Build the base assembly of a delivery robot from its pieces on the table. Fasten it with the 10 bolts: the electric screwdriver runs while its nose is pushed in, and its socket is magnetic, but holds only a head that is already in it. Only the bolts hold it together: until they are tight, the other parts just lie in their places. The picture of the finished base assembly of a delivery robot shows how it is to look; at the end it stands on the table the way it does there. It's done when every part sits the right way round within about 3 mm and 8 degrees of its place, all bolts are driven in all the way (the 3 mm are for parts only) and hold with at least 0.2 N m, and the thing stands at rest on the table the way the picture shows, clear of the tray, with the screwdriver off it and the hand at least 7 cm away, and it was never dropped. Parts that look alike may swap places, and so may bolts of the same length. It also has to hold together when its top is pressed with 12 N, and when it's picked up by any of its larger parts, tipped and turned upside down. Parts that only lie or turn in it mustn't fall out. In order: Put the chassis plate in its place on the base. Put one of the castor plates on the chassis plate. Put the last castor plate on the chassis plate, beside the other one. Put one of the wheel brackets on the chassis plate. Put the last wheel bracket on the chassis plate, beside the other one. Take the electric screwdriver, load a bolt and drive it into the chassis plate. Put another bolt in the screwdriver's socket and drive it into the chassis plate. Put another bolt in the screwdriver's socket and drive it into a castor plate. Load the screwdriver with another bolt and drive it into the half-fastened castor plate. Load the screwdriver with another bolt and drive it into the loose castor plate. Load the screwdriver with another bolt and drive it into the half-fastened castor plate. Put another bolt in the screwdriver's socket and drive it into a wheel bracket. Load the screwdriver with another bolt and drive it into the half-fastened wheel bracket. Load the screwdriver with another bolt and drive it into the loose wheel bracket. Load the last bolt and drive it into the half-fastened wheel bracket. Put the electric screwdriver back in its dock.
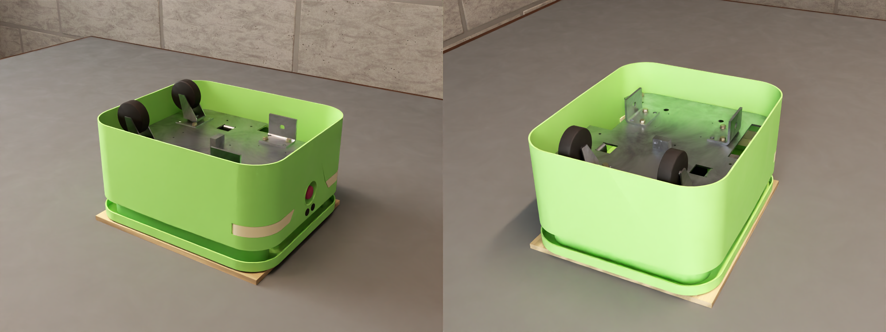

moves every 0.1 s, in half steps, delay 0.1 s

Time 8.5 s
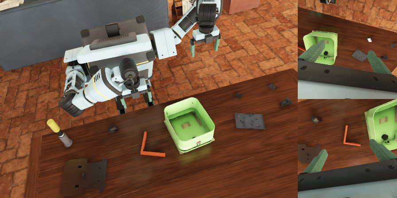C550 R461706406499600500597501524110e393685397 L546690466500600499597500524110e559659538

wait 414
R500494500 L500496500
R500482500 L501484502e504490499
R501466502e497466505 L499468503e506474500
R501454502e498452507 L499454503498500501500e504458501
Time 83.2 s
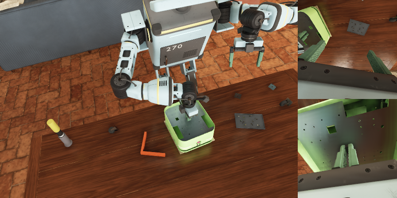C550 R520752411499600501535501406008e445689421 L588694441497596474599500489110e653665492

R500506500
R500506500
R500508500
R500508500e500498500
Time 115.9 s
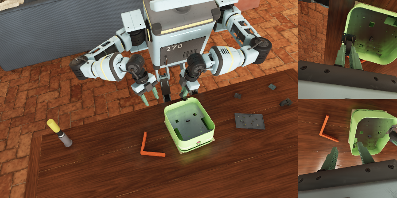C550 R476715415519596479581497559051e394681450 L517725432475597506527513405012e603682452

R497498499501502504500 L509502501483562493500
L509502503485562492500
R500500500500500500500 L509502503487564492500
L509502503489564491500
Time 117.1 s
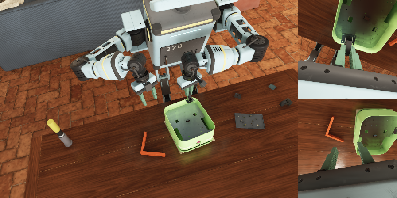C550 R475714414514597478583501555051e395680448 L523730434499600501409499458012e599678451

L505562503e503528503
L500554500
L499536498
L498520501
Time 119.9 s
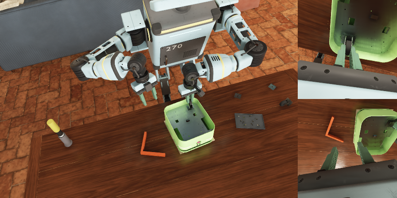C550 R475714414514597478583501555051e395680448 L525745435500600501406500467012e600685452

L501508502
L499508503497498499500
L498508501
L498508501498500501500
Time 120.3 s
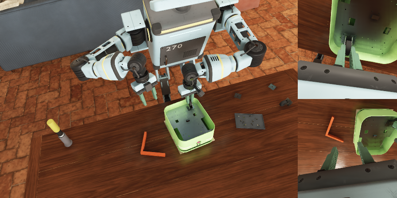C550 R475714414514597478583501555051e395680448 L524747435501600499406500466012e600686451

L500506500
L502506499
L500506500
L500504500
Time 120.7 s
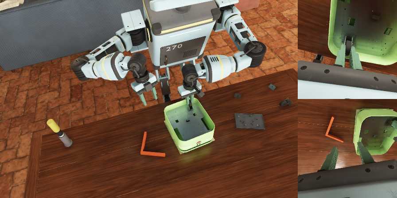C550 R475714414514597478583501555051e395680448 L524748435500600499406500466012e600687452

hold
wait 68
L500504500500500500515
L500504500500500500510
hold
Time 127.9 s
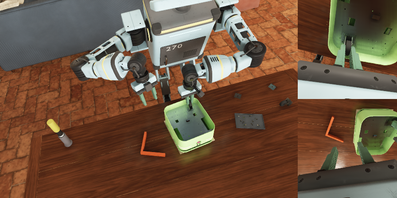C550 R475714414514597478583501555051e395680448 L524748435500600499406500466019e600687452

hold
L500488500
L500470500
L500448500
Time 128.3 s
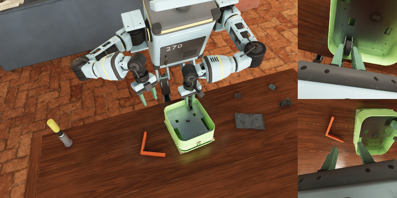C550 R475714414514597478583501555051e395680448 L524748435500600499406500466022e600687452

L503428501
L523426501500496500500
L556442503501490502500e557464513
L582470505501484504500
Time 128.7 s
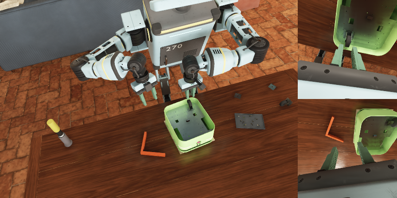C550 R475714414514597478583501555051e395680448 L526734435500600498406499465022e602680452

L595500507499480504500
L599518508500476506500
L597522506500474506500
L597520506500472506500
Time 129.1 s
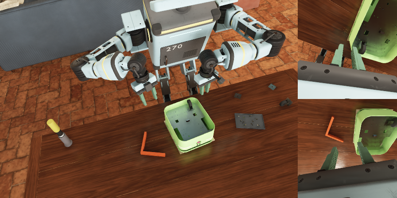C550 R475714414514597478583501555051e395680448 L546732437496600498413496451022e622679460

L599520506501468508500e591510571
L599520506501466510500
L599522506501464510500
L597522506503464510505
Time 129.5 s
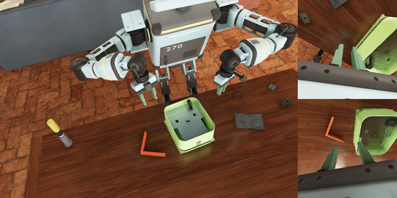C550 R475714414514597478583501555051e395680448 L568736438490599496427490432022e642682476

L596518504503464510500
L596520504504462511500
L596522504504460511500e543498587
L596520504504462511505
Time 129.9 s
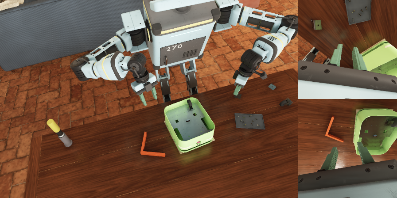C550 R475714414514597478583501555051e395680448 L589741440483598494451487414027e655685495

L597520506506462511500
L597522506506462511500
L596518504506464513500
L596518504506466513506
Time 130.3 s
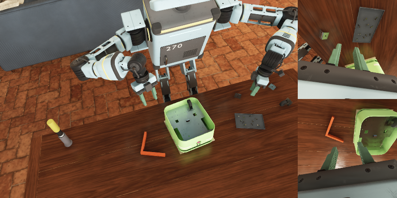C550 R475714414514597478583501555051e395680448 L610745441477597492479487403032e661684513

L598520504508466510500
L598522504508468510500
L598520504508470510500
L598520504507472508506
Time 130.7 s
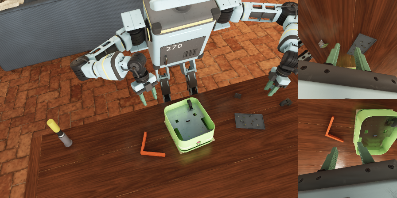C550 R475714414514597478583501555051e395680448 L632750443470595490506491401038e663684523

L597520506507476508500
L597520506507478508500e500498500
L595522507504482507500
L579528504503486503500
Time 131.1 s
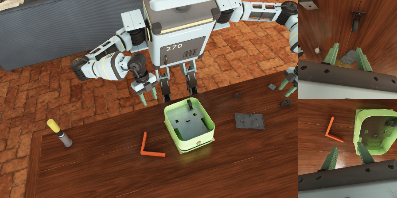C550 R475714414514597478583501555051e395680448 L654754444465593489525498403044e663684525

L552540500503492501500
L526542496
L503540497
L495526497
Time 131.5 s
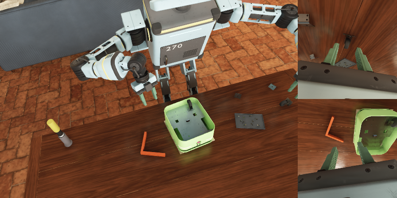C550 R475714414514597478583501555051e395680448 L666762445464592488532500405044e662688521

L496512499
hold
hold
hold
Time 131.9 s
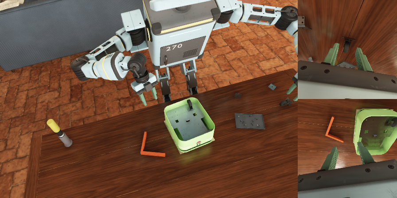C550 R475714414514597478583501555051e395680448 L666765444464593488532500405044e662689520

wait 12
L500500500500498500497
L495512497500498500507
L489526497
L486536496
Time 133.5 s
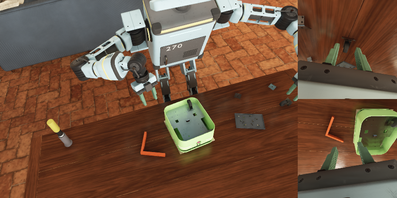C550 R475714414514597478583501555051e395680448 L665766444464593488533500405041e662689520

L487536494500500500497
L488532496
L491526497
L495518497
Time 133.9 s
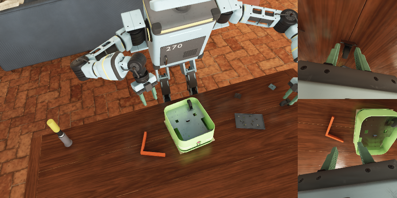C550 R475714414514597478583501555051e395680448 L662774443464592488532500405038e661692518

L497510499
hold
hold
L500500500500500500462
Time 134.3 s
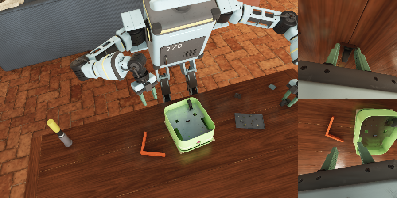C550 R475714414514597478583501555051e395680448 L662776443464593488532500405038e661694517

hold
hold
hold
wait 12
R511500503498492501500 L500488500e504488501
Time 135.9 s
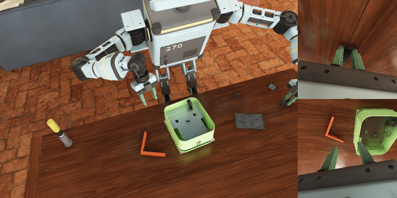C550 R475714414514597478583501555051e395680448 L662776443464593488532500405019e661694517

R527498506495478504497 L498470501
R540496508492462509507 L484448497
R547494510489448510500 L465434495501504502500
R547494510487440511500 L440438490499508504500
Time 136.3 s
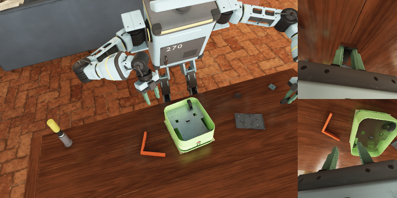C550 R480714416514596477573505568048e399681443 L660770442464593488533500405019e662690519

R545494508487440513500 L419450484498512507500
R542496507485440513500 L405458480497516511500
R538498507485440513496 L401464480497518511500e496494480
R536496507485440513500 L400464482496518512500
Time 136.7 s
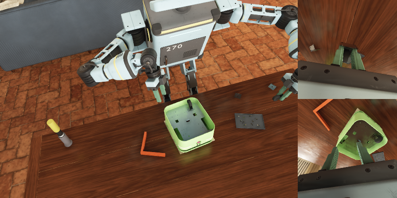C550 R490713418517595474534519592048e407681437 L644758439459591490524500403019e662688519

R536496507485440513500 L400462482494520515500
R534498508485440513500 L400464484495520516500
R532496507485440511500 L401462482495522516500
R531496505485440511500 L401460482493522517500e489502461
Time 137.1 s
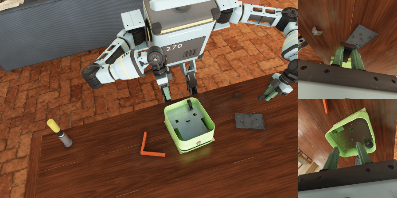C550 R498712419520594472488531594044e413681433 L622750435449586493510498401019e661688514

R531496505483440514497e520490485 L400460482493520517500
R531496505482440514507 L400462484490520516500
R532496507482440514500 L402462484490520516500
R532498507483440514500 L403464481490518516500e478506452
